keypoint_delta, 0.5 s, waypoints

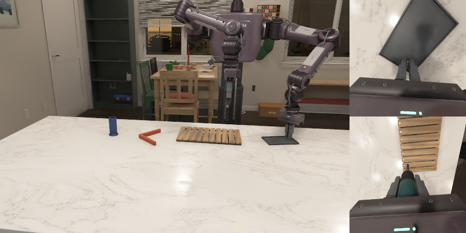R 246 275 1222, 0 100 0, 15 0 99, 33. L 562 496 1262, 0 100 -1, -58 0 82, 6. Base. Camera 1273, 0 30 95, 100 0 0

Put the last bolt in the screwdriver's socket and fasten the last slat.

R500499500506500533496500468 L492501499503500497498500504 B500500500
